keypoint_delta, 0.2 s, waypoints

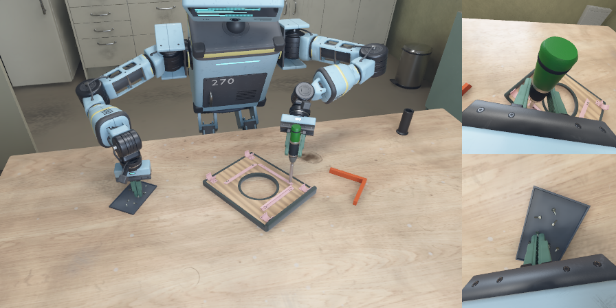R -328 860 926, 0 100 0, -99 0 -15, 2. L 194 716 956, -21 57 -80, -97 0 25, 31. Base. Camera 876, -1 60 80, 100 1 0

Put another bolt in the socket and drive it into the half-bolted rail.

R500500500496500500504500501 L500499500530500493470500508 B500500500
